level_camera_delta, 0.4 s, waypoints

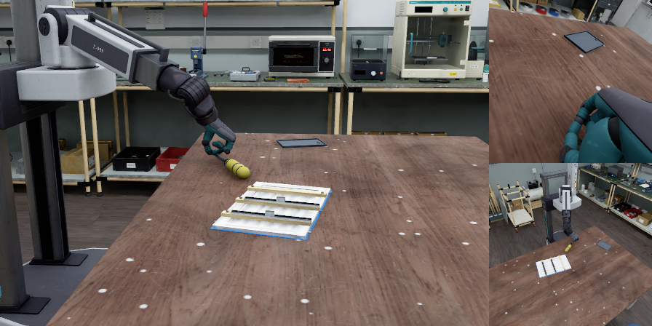R -86 394 1532, -21 97 13, 88 13 45, 0, tips 19 44 103, 20 54 102, 7 32 70, -8 29 64, -17 31 56. Base. Camera 1165, 0 26 97, 100 0 0

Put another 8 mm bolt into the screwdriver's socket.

R500503500509500482500t500503498i500499500m500500503r499500502l501500504
